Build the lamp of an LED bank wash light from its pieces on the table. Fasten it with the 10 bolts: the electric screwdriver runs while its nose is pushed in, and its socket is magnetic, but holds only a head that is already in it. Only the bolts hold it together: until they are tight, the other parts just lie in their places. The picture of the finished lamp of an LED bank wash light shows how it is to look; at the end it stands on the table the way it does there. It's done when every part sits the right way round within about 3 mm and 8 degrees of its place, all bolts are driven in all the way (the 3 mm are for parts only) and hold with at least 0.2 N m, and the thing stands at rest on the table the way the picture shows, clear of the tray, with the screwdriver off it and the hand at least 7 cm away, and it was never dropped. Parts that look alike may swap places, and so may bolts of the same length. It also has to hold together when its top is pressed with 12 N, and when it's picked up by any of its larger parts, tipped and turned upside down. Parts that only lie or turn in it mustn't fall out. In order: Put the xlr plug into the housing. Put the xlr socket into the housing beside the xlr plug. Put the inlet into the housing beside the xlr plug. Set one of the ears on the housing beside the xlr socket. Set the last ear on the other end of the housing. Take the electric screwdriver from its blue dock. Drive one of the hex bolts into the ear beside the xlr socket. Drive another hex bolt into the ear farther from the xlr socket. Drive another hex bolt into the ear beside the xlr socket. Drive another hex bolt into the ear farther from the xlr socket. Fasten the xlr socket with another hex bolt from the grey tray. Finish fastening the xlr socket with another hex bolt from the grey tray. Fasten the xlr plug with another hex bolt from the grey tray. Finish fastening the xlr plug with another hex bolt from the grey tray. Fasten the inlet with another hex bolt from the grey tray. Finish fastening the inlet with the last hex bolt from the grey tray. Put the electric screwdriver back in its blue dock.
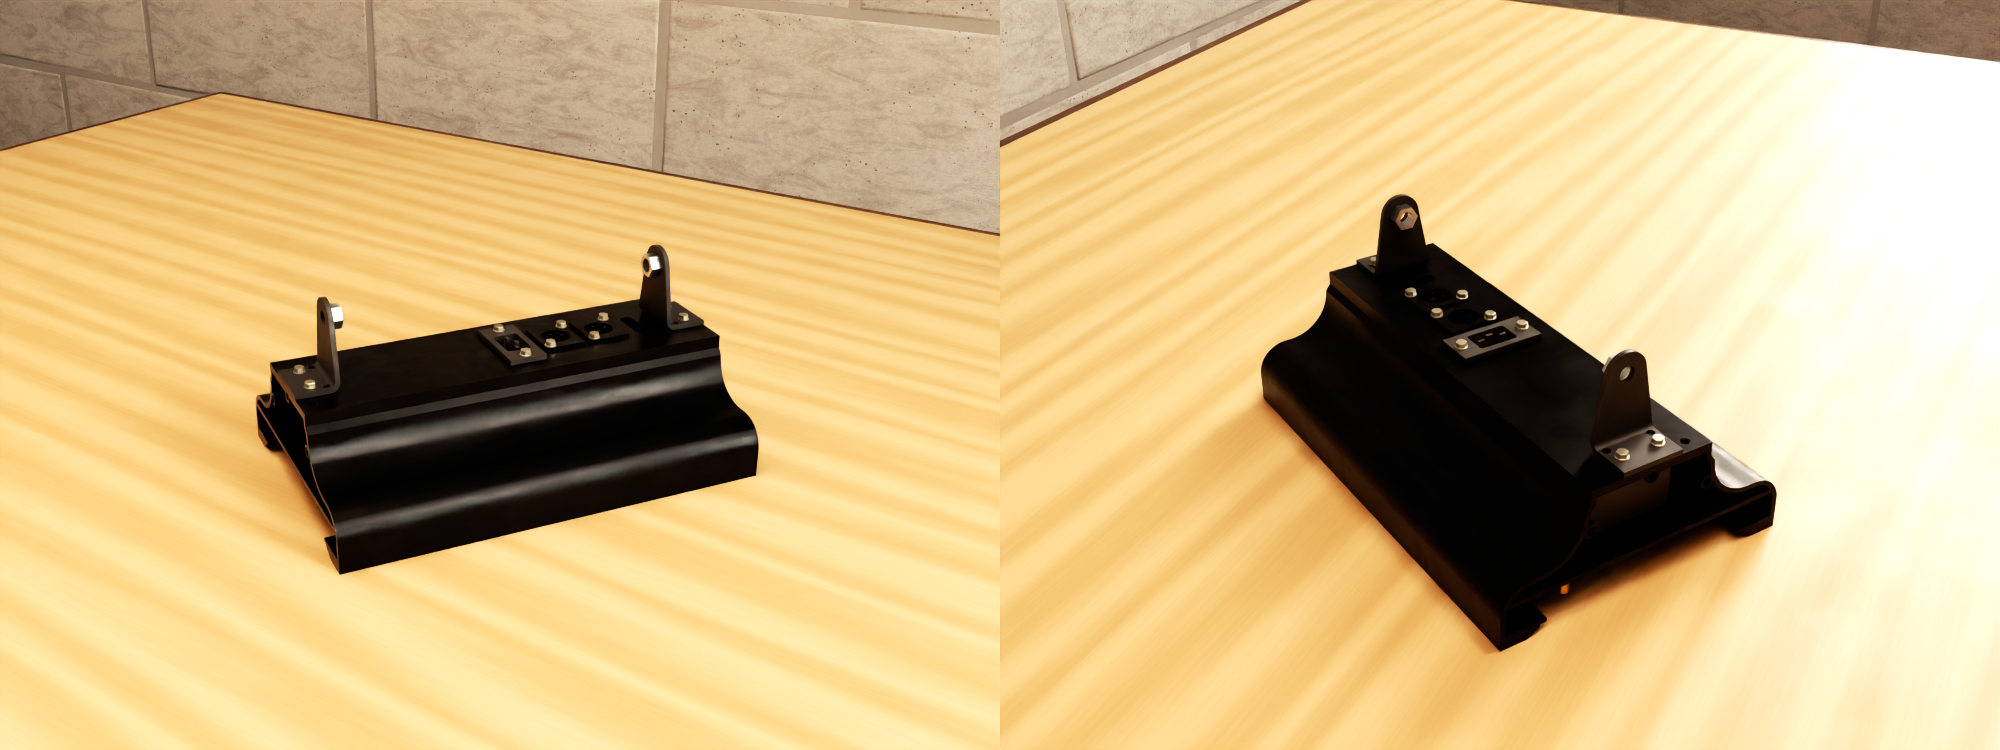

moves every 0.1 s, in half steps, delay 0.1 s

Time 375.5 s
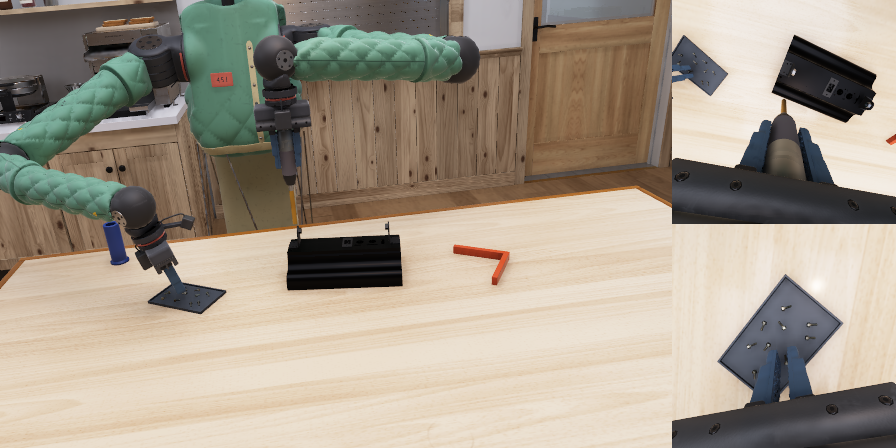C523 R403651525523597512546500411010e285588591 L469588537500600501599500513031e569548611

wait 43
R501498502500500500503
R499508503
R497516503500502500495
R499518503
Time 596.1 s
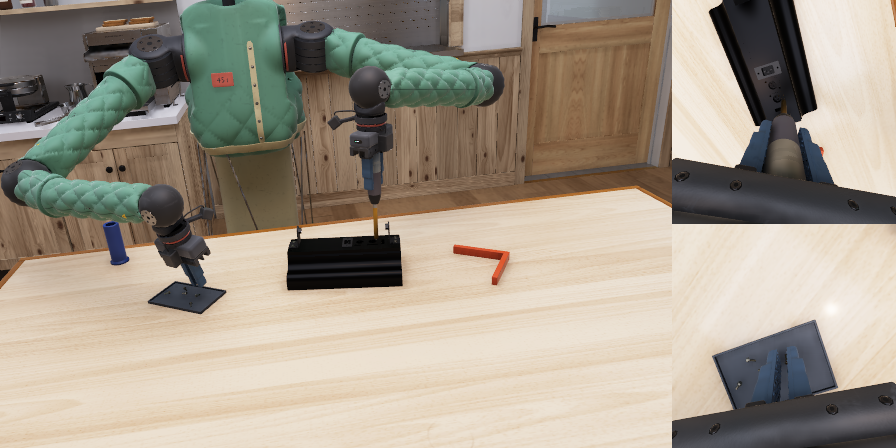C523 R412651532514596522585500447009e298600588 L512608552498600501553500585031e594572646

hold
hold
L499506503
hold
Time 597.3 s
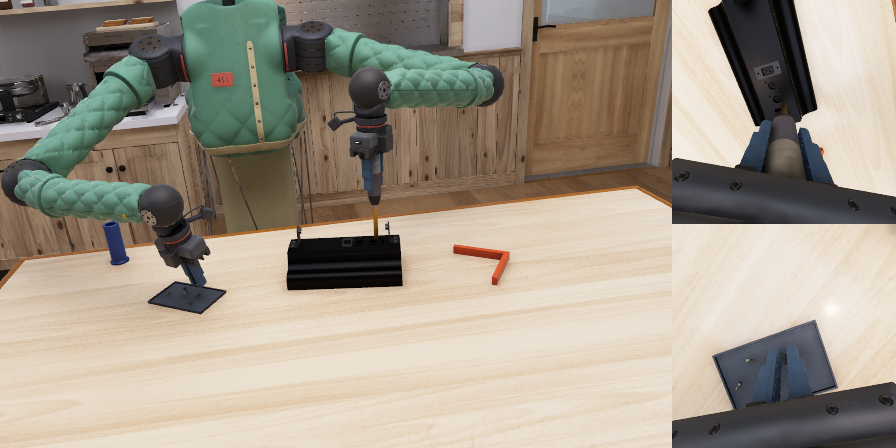C523 R412651532514596522585500447009e298600588 L512609552498600501553500585031e594572646

hold
hold
hold
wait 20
R498504501500502500500
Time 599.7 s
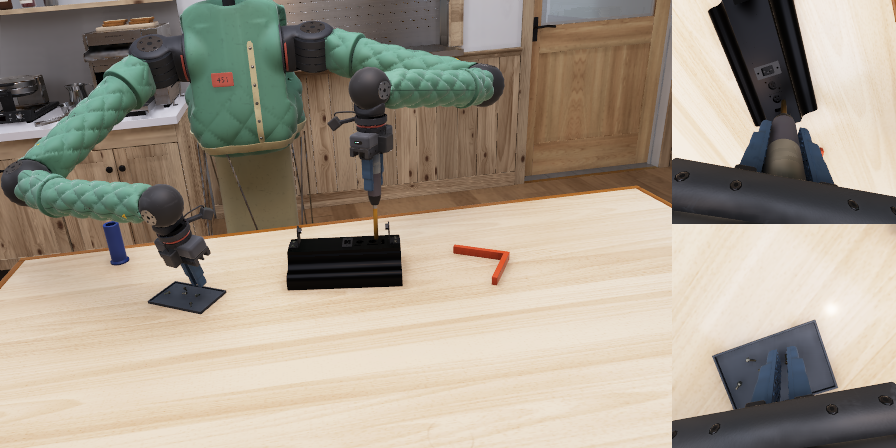C523 R412651532514596522585500447009e298600588 L512609552498600501553500585031e594572646

R498516501498506501500
R498522501498506501500
R498518501500504500500
R498512501
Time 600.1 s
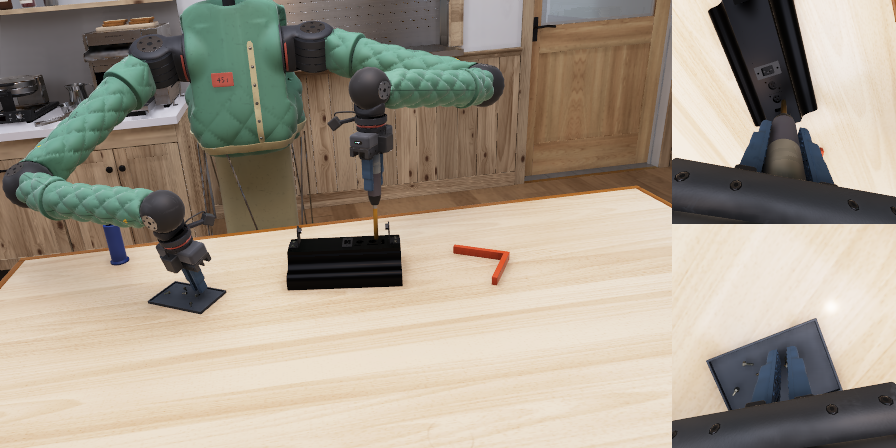C523 R412655531514597521583500444009e298601589 L512609552498600501553500585031e594572646

R498508501
R498506501
R499504503
R499502503
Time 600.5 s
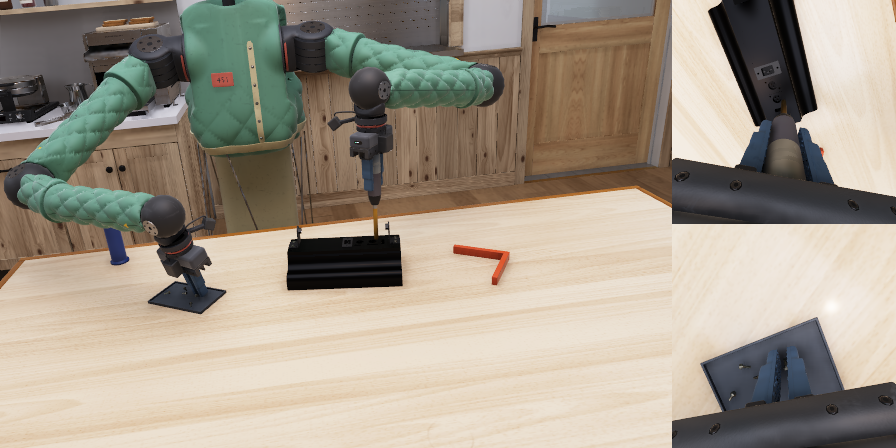C523 R412657531514597521583500444009e298602589 L512609552498600501553500585031e594572646

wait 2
L496508502
hold
Re516524506 L499506503
L499506503
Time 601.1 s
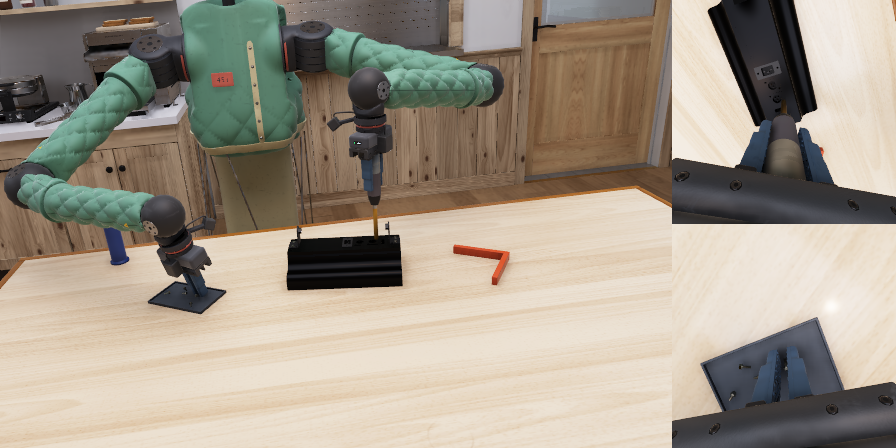C523 R412657531514597521583500444009e298602589 L512609552498600501553500585031e594572646

hold
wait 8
R499502503500500500491
hold
hold
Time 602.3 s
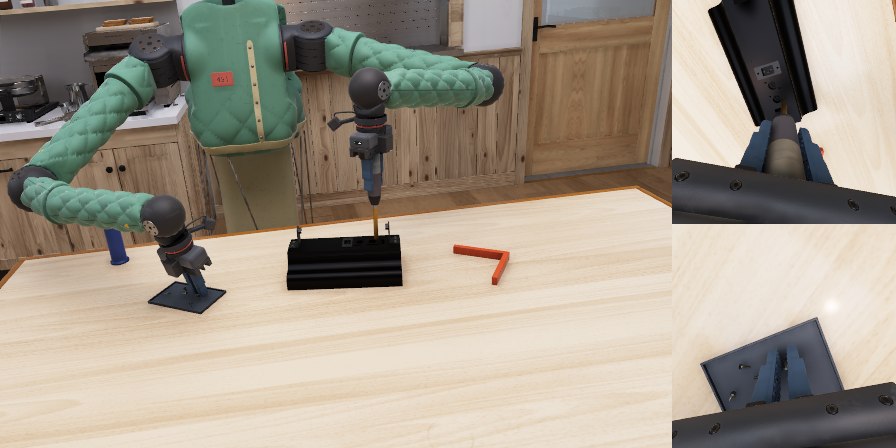C523 R412657531514597521583500444009e299605590 L512609552498600501553500585031e594572646

hold
hold
R497498503 L499502503
R497492503 L498498501
R496480502 L496490502
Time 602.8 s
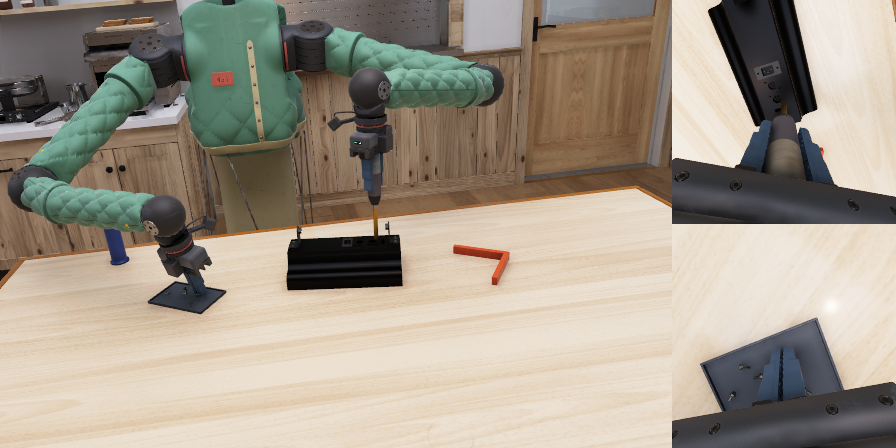C523 R412657531514597521583500444002e299605590 L512609552498600501553500585031e594571646

R497470499 L497482503
R498472501 L497470503
R497478503 L497454503
R497486503 L497458503
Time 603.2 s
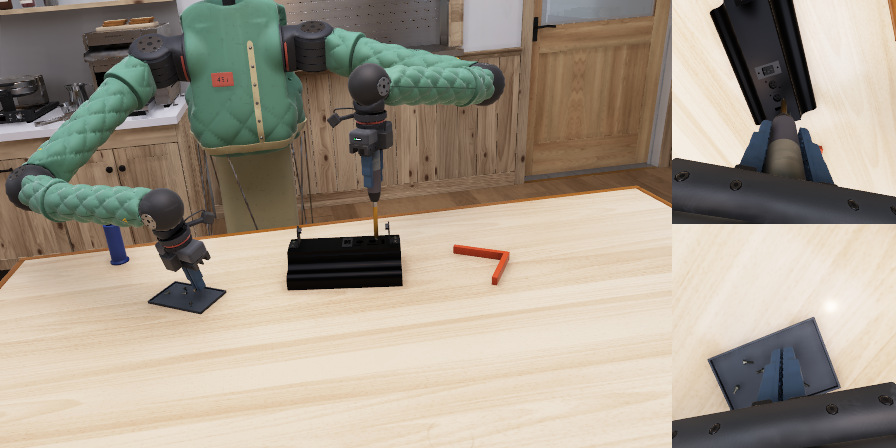C523 R412652531514597521583501444002e298603590 L512605552498600501553500585031e594570646

L497468503
L499480503
hold
hold
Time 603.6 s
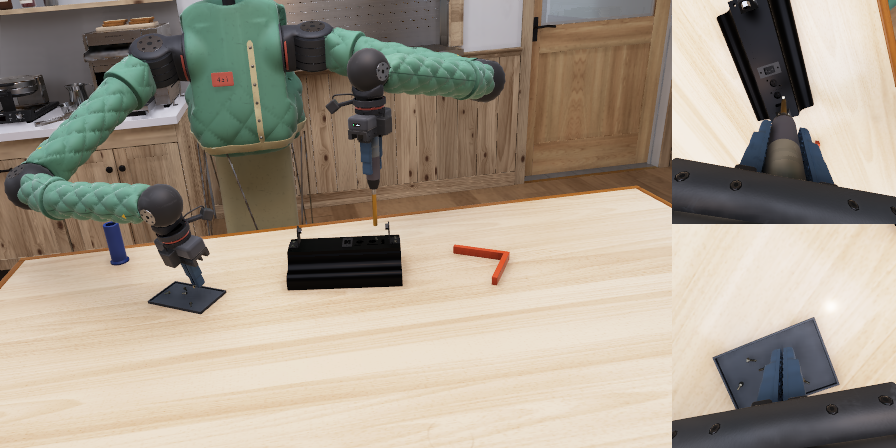C523 R412651531514597521583501444002e298603589 L512599552498600501553500585031e594568645

hold
hold
hold
hold
hold
R499498503
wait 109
R496498502499498498500 L496490502
R496498502494492496500 L494484500
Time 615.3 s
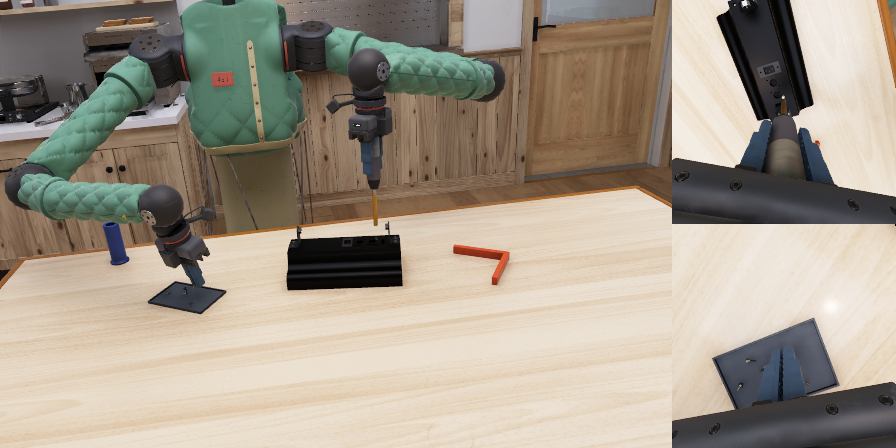C523 R412651531514597521583500444002e298603590 L512599552498600501553500585031e594568645

R494496502488482492500 L483476496501494502500
R492494501482470488500 L465466489503486503500e478486457
R488494498477462486500 L448462481507478506500e470472443
R485492500472458486500 L432460472509472507500
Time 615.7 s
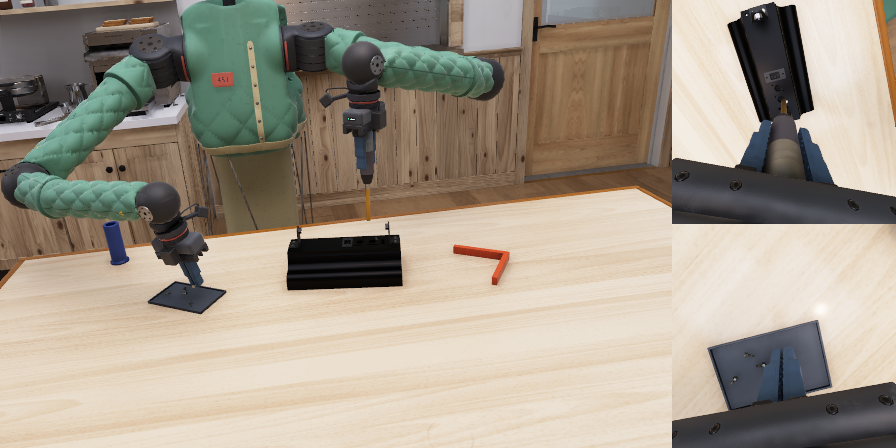C523 R411651532518597514591489460002e295603591 L507594550496600503546499589031e592566641

R486490502469456487500 L424464469509470507500e455470430
R487492501469456489500 L420468469509468507500e453464429
R489490500467454490500 L420466469509466507500
R488490498466454492500e472490516 L420476471511468506500
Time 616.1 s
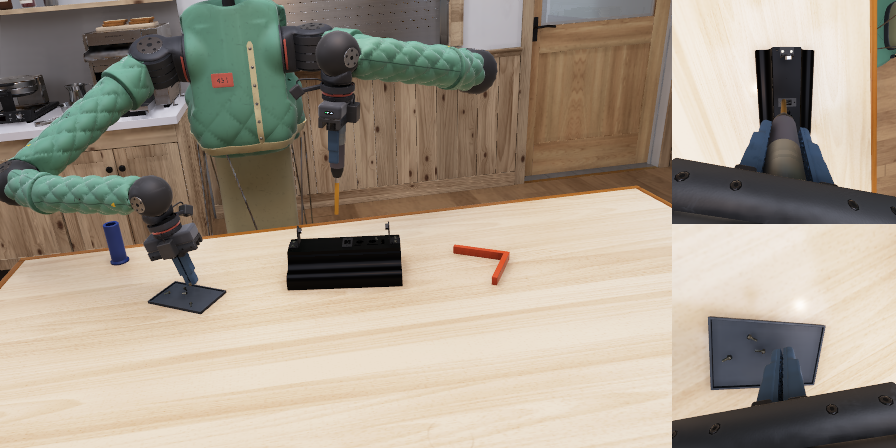C523 R408650531524597499597476496002e287601596 L490587543489599509524493597031e584559628

R488488498467456494500 L418484472513468505500
R489490500466456497500 L417496472513468505500
R487494501465458500500 L420504471513468505500
R490490502463458500500 L420502469515468505500
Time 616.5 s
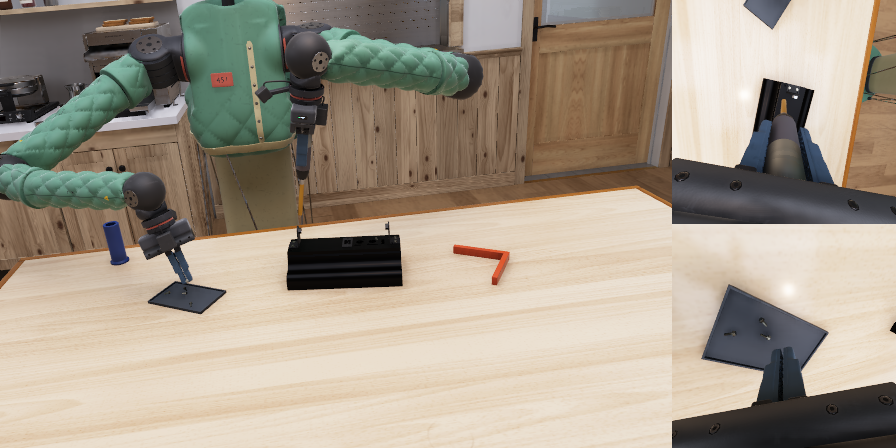C523 R405649531530594483591477535002e279598600 L472586536482597516501484599031e572559615

R490488502464458502500 L418502465515468505500
R490488502465460504500 L419506467514468503500
R492490501469466504500 L421512468514468503500
R494492500477476503500 L425516471516470502500
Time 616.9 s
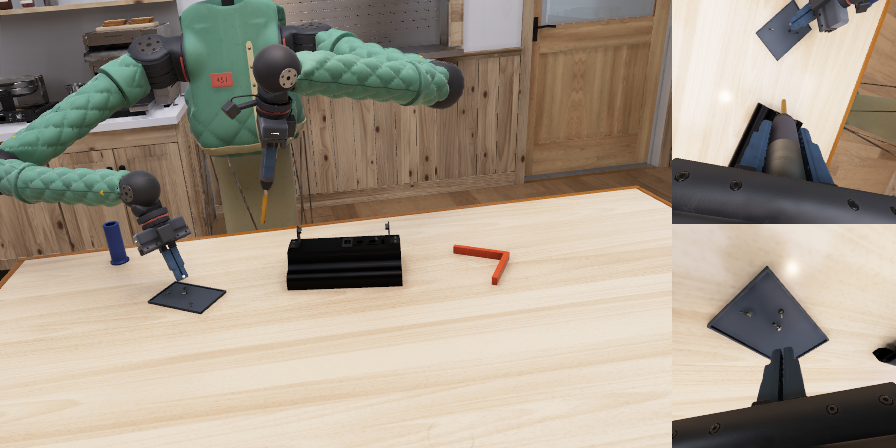C523 R402647530536588469575493565002e272596605 L454588527475594522477472593031e558561603

R496494502486486502500 L427524472516470502500
R501496502 L430534473516470502500
L430540473518470501500
R503496501 L432542472520470500500
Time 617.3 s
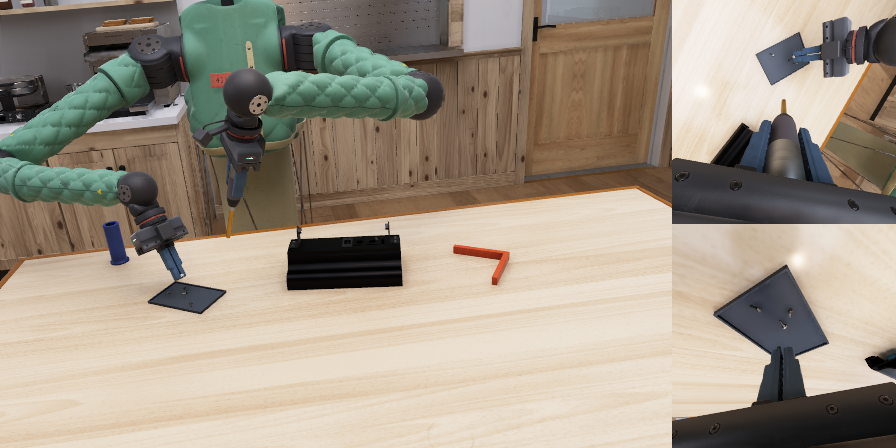C523 R401647530538586465569499572002e269595607 L437595520468591528457460581031e545565595

L431540475519470499500
L432538479517472499500
L440536486515476500500
L455536495511482500500
